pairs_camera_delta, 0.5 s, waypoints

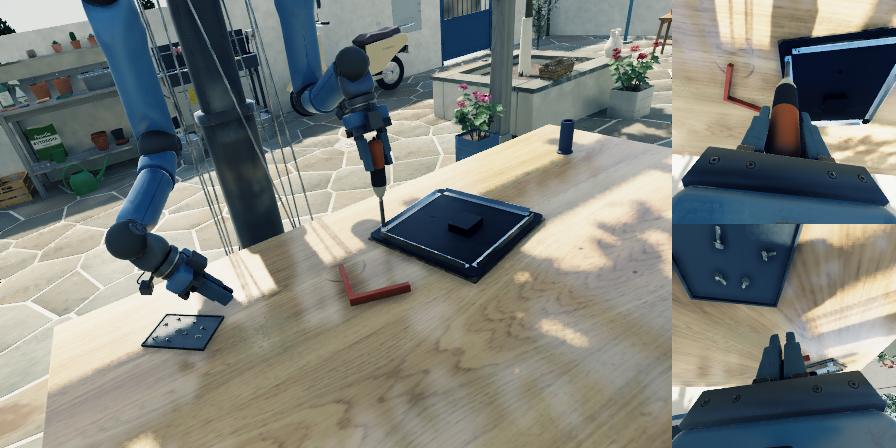R -235 152 888, 69 55 48, -21 -48 85, 9. L 97 -141 965, 28 93 22, 89 -34 30, 39. Base. Camera 1342, -16 -86 -49

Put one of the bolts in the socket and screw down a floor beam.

R: position x=-105 y=+38 z=-8 rotation rx=-24.3 ry=-36.3 rz=+4.2 grip=+1 | L: position x=+0 y=-1 z=+0 grip=-10 | base forward=+0 left=+0 turn_left=+0.0
